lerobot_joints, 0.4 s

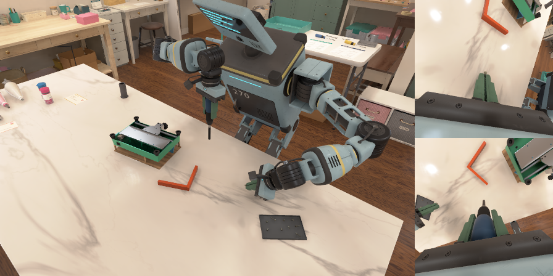R joints 142 7 -84 88 -71 99 -87, 453 36 281, 1 0 -100, -17 -98 0, 34. L joints 113 65 -90 95 -54 68 -37, 504 271 90, -7 -66 -75, -83 -38 41, 2. Torso joints 342. Base. Camera 1126 597 827, -61 -52 -60, -65 76 1
{"right_j1.pos": 141.7, "right_j2.pos": 6.8, "right_j3.pos": -83.8, "right_j4.pos": 87.5, "right_j5.pos": -70.9, "right_j6.pos": 99.0, "right_j7.pos": -86.5, "right_grip.pos": 31, "left_j1.pos": 112.9, "left_j2.pos": 64.6, "left_j3.pos": -90.0, "left_j4.pos": 95.5, "left_j5.pos": -54.3, "left_j6.pos": 68.2, "left_j7.pos": -37.5, "left_grip.pos": 1, "t1.pos": 342.0, "forward.pos": 0.0, "left.pos": 0.0, "turn_left.pos": 0.0}

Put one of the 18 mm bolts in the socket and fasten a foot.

{"right_j1.pos": 141.9, "right_j2.pos": 6.8, "right_j3.pos": -83.7, "right_j4.pos": 87.4, "right_j5.pos": -70.8, "right_j6.pos": 99.2, "right_j7.pos": -86.6, "right_grip.pos": 0, "left_j1.pos": 101.0, "left_j2.pos": 61.1, "left_j3.pos": -83.2, "left_j4.pos": 100.0, "left_j5.pos": -37.8, "left_j6.pos": 57.2, "left_j7.pos": -63.9, "left_grip.pos": 0, "t1.pos": 341.2, "forward.pos": 0.0, "left.pos": 0.1, "turn_left.pos": 0.0}
